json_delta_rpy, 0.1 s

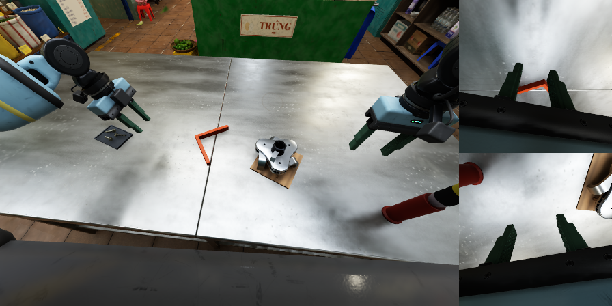R 462 -328 152, 0 0 -100, 19 98 0, 62. L 564 299 102, 2 -37 -93, 97 -22 11, 39. Base. Camera 211 3 460, 58 3 -82, 5 -100 0

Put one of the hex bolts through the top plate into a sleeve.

{"left": {"position": {"x": 3.4, "y": 18.3, "z": -4.1}, "rotation": {"roll": -1.0, "pitch": 1.6, "yaw": 3.4}}}
